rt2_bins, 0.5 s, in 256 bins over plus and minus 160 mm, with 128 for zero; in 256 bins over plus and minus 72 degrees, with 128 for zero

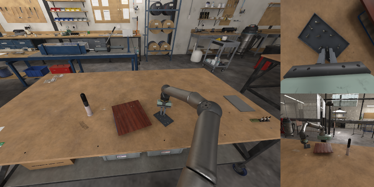R 627 -108 777, -20 6 -98, 28 96 0, 13. Base. Camera 19 142 1457, 80 -7 -60, -9 -100 0

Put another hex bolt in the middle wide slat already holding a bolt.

0 128 129 142 128 128 128 255 128 128 128
